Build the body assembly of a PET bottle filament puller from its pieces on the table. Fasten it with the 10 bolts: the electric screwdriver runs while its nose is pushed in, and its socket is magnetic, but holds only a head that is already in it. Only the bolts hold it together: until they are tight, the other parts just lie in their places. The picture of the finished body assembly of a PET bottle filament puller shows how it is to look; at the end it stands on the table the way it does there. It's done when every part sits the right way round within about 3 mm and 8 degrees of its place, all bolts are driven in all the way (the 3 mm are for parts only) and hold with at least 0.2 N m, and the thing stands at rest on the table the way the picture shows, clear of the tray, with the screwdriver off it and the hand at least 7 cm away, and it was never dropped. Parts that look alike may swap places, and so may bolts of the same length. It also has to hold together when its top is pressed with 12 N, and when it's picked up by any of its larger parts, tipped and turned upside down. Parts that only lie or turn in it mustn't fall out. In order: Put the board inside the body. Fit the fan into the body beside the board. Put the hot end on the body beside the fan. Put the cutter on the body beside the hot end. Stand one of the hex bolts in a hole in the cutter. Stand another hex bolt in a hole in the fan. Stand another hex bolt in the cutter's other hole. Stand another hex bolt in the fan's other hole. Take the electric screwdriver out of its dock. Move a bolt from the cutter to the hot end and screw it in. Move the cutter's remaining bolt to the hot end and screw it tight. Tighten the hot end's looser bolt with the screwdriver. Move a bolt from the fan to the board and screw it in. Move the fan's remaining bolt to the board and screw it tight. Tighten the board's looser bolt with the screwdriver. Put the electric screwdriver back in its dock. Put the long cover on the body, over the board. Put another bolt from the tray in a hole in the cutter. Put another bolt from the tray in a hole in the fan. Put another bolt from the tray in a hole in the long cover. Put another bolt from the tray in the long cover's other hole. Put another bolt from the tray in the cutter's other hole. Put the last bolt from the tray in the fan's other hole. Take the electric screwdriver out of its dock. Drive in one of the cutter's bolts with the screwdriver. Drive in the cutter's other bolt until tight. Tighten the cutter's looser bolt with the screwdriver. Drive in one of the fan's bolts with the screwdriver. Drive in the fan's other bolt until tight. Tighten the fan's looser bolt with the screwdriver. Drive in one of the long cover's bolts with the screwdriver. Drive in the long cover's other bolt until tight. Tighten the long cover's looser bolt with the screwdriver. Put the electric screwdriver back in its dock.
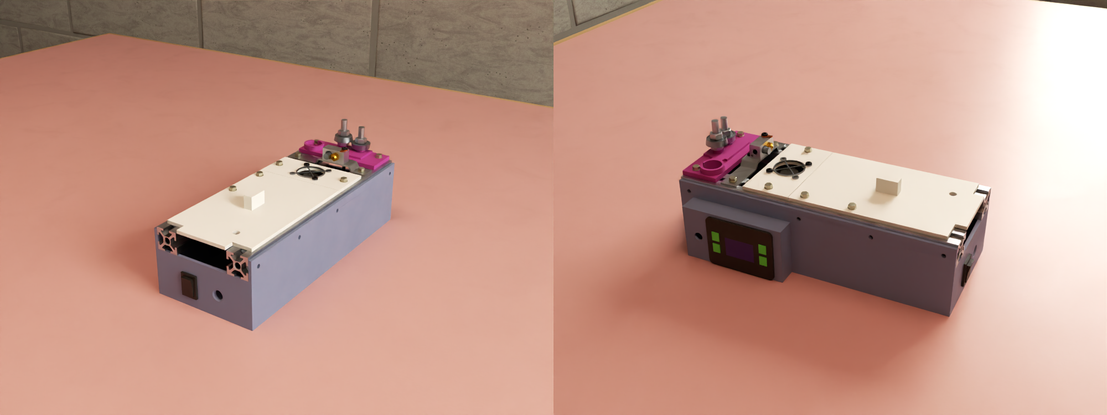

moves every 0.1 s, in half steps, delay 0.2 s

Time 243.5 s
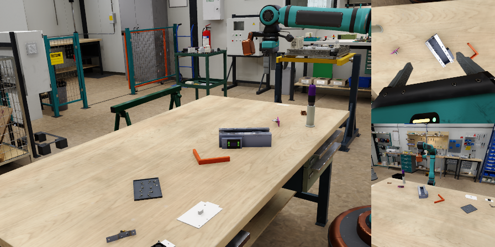C517 R586564638498600499455498411110

R502498499
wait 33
E500501
E495512
E488530
E484543
E486538
hold
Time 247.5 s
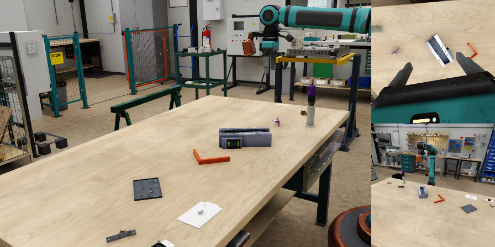C517 R586564638498600499455498411110

hold
hold
hold
hold
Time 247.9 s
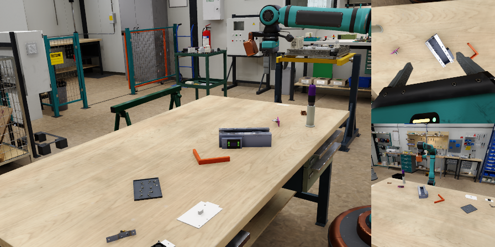C517 R586564638498600499455498411110

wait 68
R502484499
R504466500
R513464516
R526478538500498500495
R542506562500496500500
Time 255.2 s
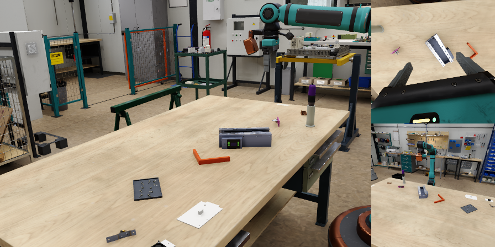C517 R586561638498600499455498411110

R555530580500494500496
R564550589500492500500
R569562593500492500497
R571564595502492499500
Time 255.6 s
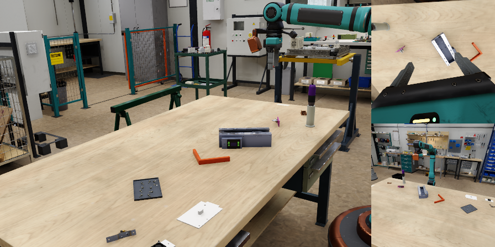C517 R593563649498600498458498409103

R572564597502494499497
R571564598502494499500
R568566599502494499497
R569568599502492499500
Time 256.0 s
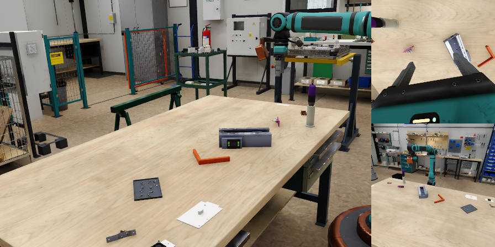C517 R605574665498600498462498408097

R572568598502492499500
R573566598
R570566600502494499495
R568566598502494499500
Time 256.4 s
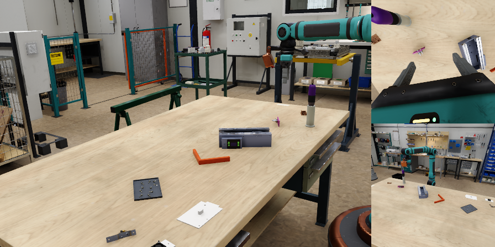C517 R616586683498600498465498406094

R569566596502492499497
R569568594502492499500
R568566593502492499497
R566568594502494499500
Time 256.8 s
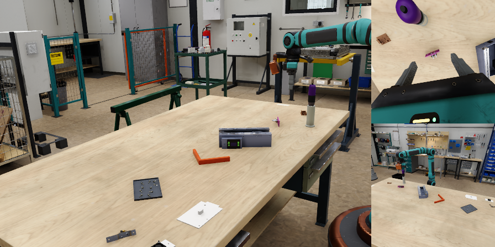C517 R628598700497600499469498405086

R565566595502494499497
R564566595502492499500
R566562595502492499497
R568562595502492499500
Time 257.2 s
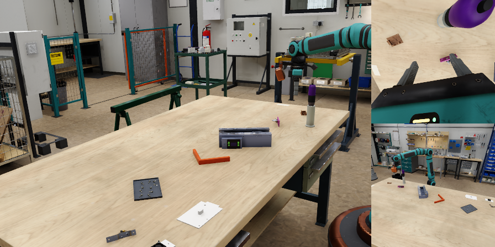C517 R640610717497600499473498404080

R568562593502494499500
R566564595502494500500
R562566594502494500496
R559572585501494498500
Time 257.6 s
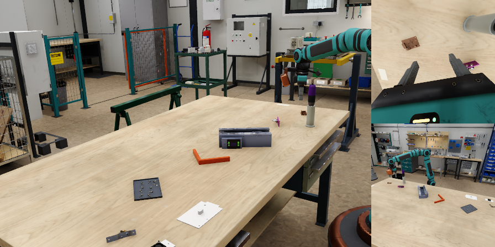C517 R651621734497600500477499403077

R554576574502494498500
R538572551
R520564528
R506544509
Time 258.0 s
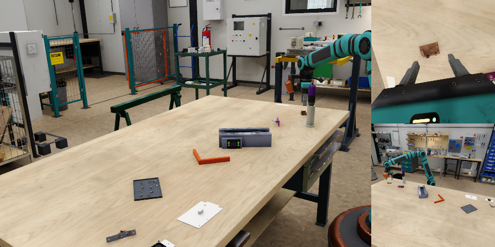C517 R661634749498600500480499402073

hold
hold
hold
hold
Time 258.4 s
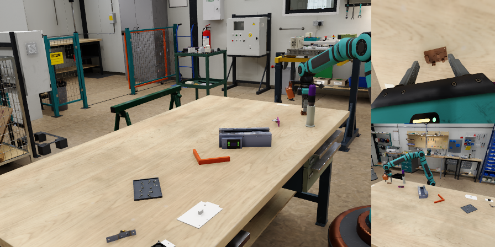C517 R663642751498600500480500402073

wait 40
R501502494
R499514486500498498500
R500524482497498496500
R499532486
R501530494
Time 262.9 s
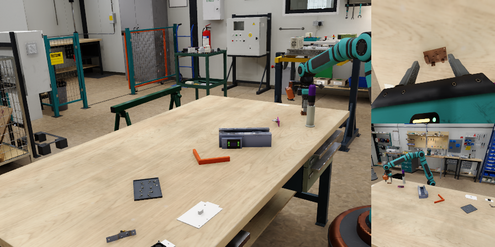C517 R663643751499600500481500402073

R502518498
R502506498
hold
hold
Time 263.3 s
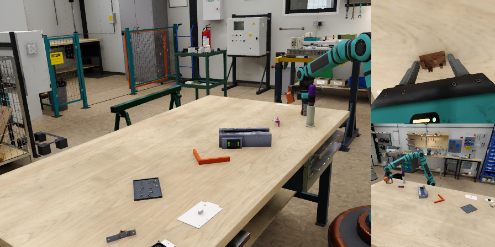C517 R662648749500600499481499402072

hold
R502500498500500500497
hold
R502500498500500500497
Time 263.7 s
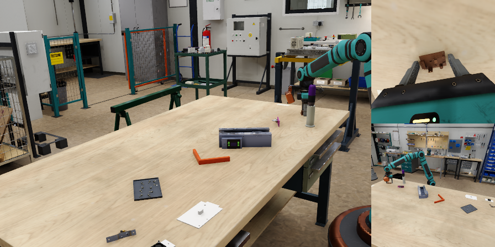C517 R662648749500600500481500402071

hold
R501500496498500500497
hold
R502500498500500500497
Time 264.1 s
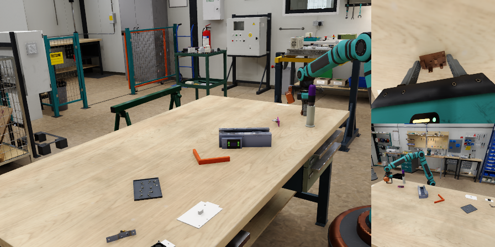C517 R662648749500600500481500402064

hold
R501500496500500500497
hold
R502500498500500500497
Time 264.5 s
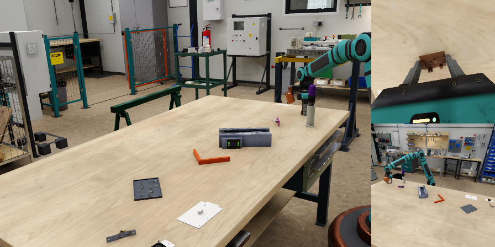C517 R663648749500600500481500402060

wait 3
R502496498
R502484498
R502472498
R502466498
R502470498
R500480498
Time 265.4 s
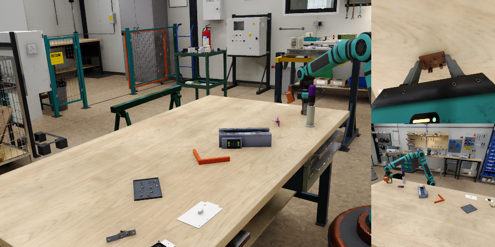C517 R663646749500600500481500402060

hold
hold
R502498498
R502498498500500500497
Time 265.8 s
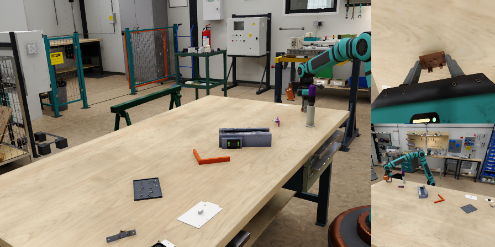C517 R663643749500600500482500402059

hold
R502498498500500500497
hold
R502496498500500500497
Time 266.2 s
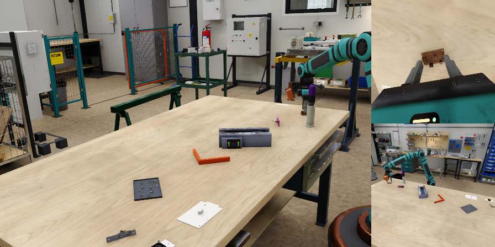C517 R663643749500600500482499402054

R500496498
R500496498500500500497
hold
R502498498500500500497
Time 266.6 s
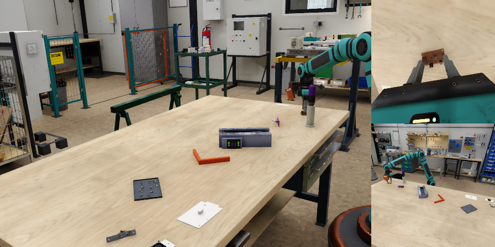C517 R663643749500600499482499402048

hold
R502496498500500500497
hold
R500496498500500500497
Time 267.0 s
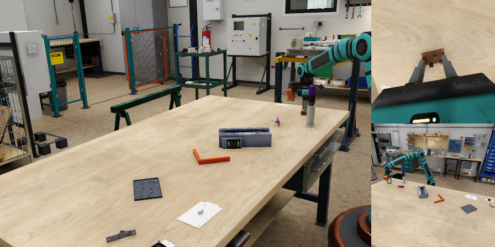C517 R663643749500600499482499402042

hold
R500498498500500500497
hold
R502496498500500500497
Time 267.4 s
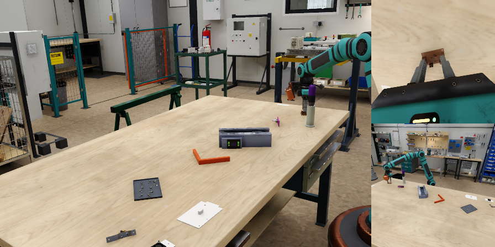C517 R663643749500600499482499402036

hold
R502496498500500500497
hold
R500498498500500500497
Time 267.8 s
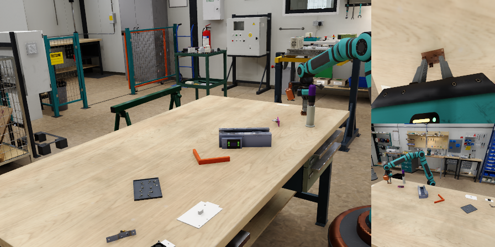C517 R663643749500600499482499402030

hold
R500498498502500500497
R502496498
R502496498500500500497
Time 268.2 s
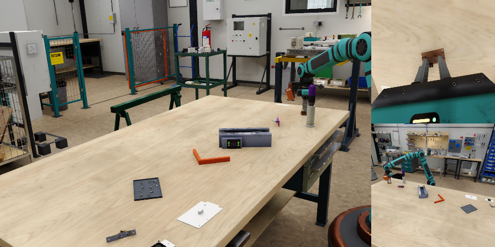C517 R663643749500600499482499402024

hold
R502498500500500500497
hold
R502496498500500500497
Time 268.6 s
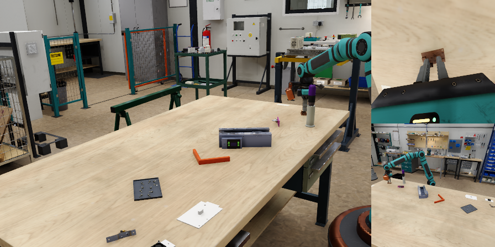C517 R663643749500600499482499402018

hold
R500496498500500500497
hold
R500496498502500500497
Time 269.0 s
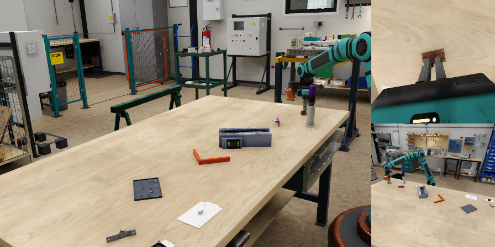C517 R663643749500600499482499402012

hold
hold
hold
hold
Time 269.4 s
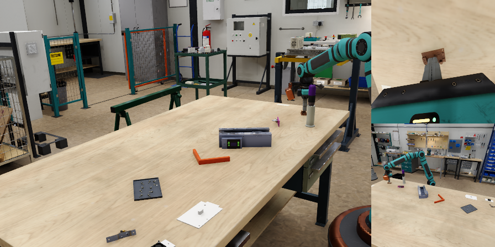C517 R663643749500600499482500402000

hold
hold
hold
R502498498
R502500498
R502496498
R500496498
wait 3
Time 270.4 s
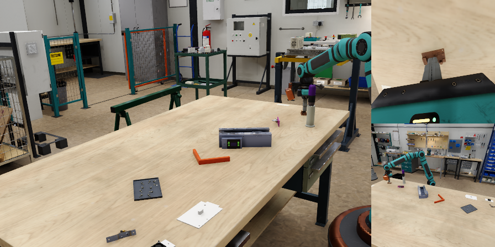C517 R663643749500600500482500402000

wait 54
R502496498500500500540
R502496498500500500540
R502496498500500500540
R500496498500500500540
R500498498500500500531
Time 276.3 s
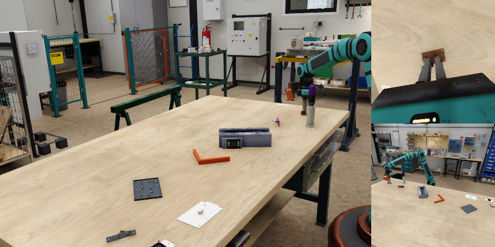C517 R663643749501600499482500402023

hold
R502502498
R501512496
R501524496
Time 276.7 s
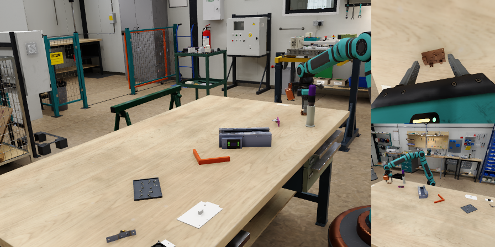C517 R663643749501600499482499402072

R499526496
R499520496
R499510496
hold
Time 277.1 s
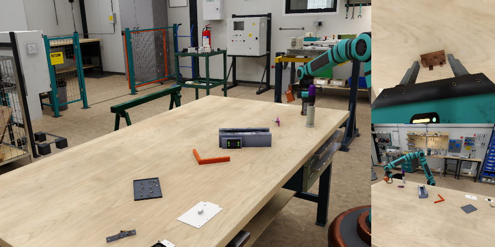C517 R663646749501600499481499402072

R502498498500502500497
hold
R502498498500500500497
R502498498500500500497
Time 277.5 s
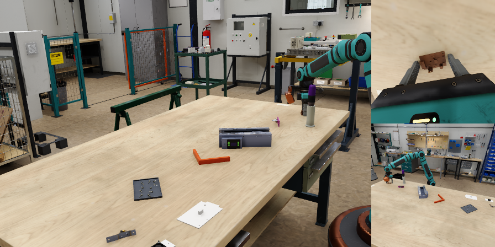C517 R662648749501600500481500402071

R502498498500500500497
R500498498500500500497
hold
R500498498500500500497
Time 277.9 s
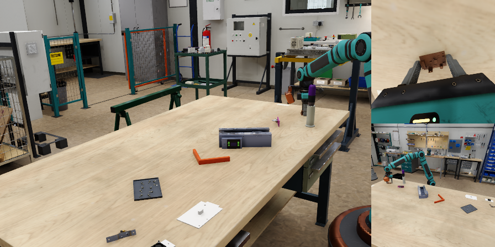C517 R662648749501600500481500402065

hold
R502498498500500500497
hold
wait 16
R502488498
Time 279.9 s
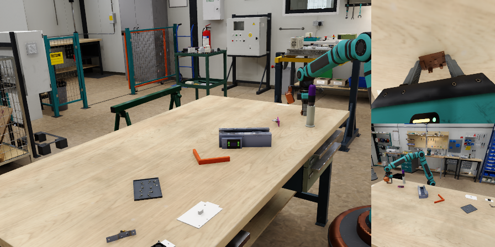C517 R662648749501600500481500402060

R502476498
R502466498
R500464498
R500474498
hold
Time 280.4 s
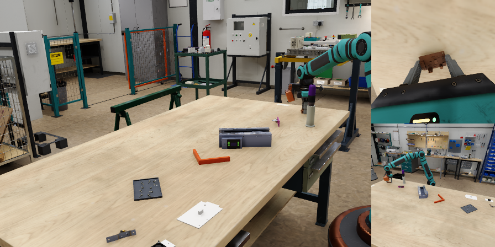C517 R663644749501600500481500402060

hold
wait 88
R501492496
R499474496
R490458492500504500500
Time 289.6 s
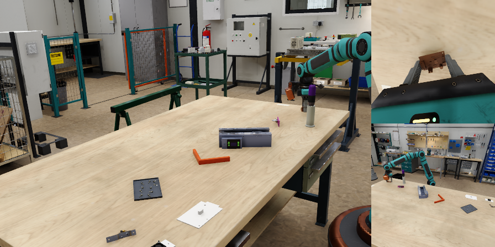C517 R662642749501600499481500402060

R468448482500510500500
R441452469500518500500
R413460456502524502500
R395472444502530501500
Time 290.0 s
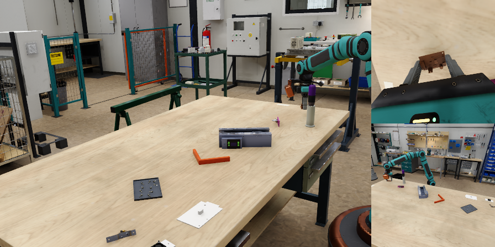C517 R661637748501600499479499402060

R388480437502532501500
R388484432501534502500
R392484429501534502500
R395484425502536504500
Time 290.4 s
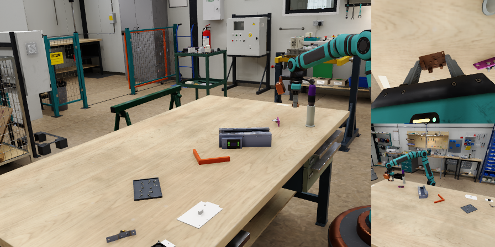C517 R644632739500600500463500407060

R398486422502536504500
R401486419502536503500
R405488417501534502500
R408488412500536503500
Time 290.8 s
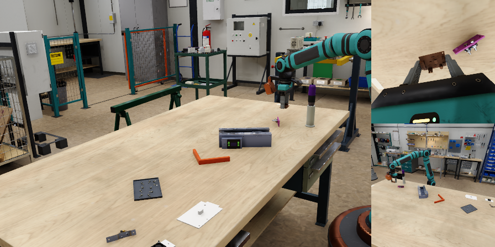C517 R625630727499600500444500417060

R411488407500536503500
R413486401500536503500
R415486397500536503500
R418484396500536503500
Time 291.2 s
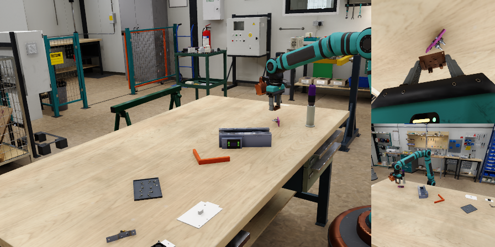C517 R609628712499600501428499431060

R425484395499536504500
R428486393499538504500
R429486389500538504500
R432486385498538504500
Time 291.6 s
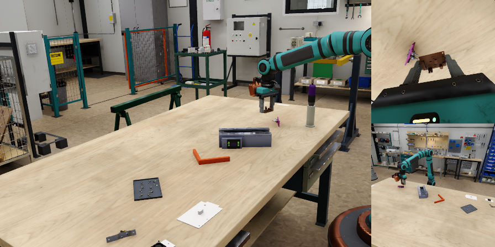C517 R594626695498600501415499448060

R434488383498538504500
R438488382499538504500
R443490381499538504500
R450492380497538503500
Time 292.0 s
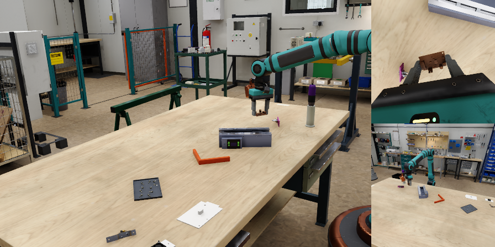C517 R582624675496600501405497469060

R459496378497538504500
R465502382496536503500
R471516400496532502500
R477528426498524502500
